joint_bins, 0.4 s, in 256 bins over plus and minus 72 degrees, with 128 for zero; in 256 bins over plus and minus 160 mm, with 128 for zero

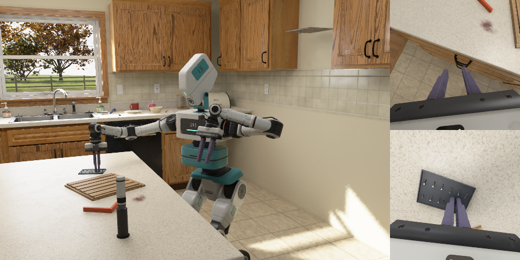R joints 55 62 -38 78 -106 102 136, 490 -483 16, 5 7 -100, -77 64 0, 6. L joints 107 69 -79 131 -90 94 61, 419 268 171, 42 0 -91, 0 -100 0, 40. Torso joints 210. Base. Camera 1758 1255 594, -78 -60 -16, -61 79 -1

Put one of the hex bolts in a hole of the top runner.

132 128 128 133 127 132 127 0 128 128 128 128 128 128 128 79 128 128 128 128
